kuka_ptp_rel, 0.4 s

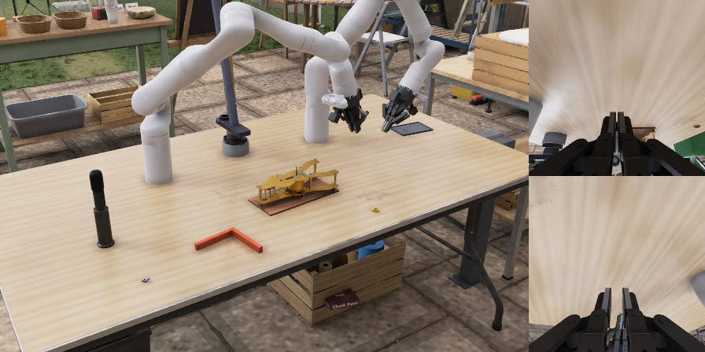R joints 31 52 -47 70 23 52 35, 376 246 177, -11 39 -92, -97 -26 0, 13. L joints -34 36 26 116 -34 68 -6, 302 465 108, 0 -58 -82, 100 0 0, 2. Camera 1775 -953 876, -77 47 -44, 52 85 -1

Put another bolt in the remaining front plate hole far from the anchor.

L: PTP_REL {A1 1.59, A2 0.26, A3 -4.71, A4 6.87, A5 -10.84, A6 1.33, A7 -2.33}
L: GRIP(0.5)
